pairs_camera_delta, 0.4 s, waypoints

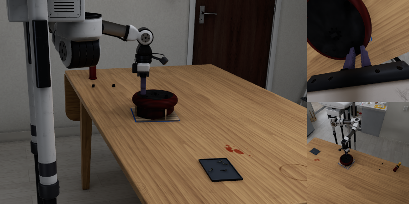R -42 -46 1754, -3 95 30, -1 30 -96, 15. Base. Camera 1347, 3 -96 -29

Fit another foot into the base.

position x=-2 y=+7 z=+4 rotation rx=+0.0 ry=+0.0 rz=-0.1 grip=-5 | base forward=+0 left=+0 turn_left=+0.0
